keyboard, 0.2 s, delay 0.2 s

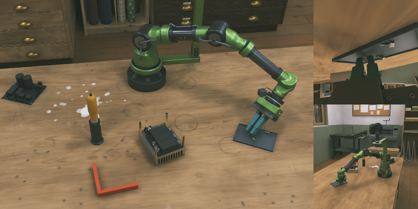R 355 1047 1048, -57 69 -45, 61 0 -79, 11. Camera 1070, 0 66 75, 100 0 0

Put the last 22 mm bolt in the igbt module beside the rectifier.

> a4 r21 s1 x11
